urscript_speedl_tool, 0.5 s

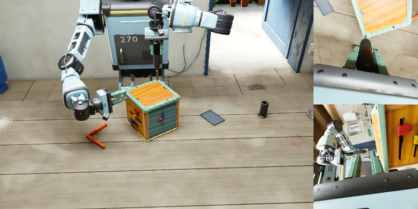R -168 806 1241, 84 -1 54, 1 100 1, 24. L -13 693 1451, 0 100 -1, -100 0 -3, 34. Base. Camera 1049, -1 57 82, 100 2 0

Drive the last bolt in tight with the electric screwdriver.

speedl(in_tool([0.000, 0.000, 0.000, 0.00, 0.00, 0.00]), a=5) # right
rq_move(200) # right
speedl(in_tool([0.000, 0.000, 0.000, 0.00, 0.00, 0.00]), a=5) # left
rq_move(199) # left
set_base([0.000, 0.000, 0.000])
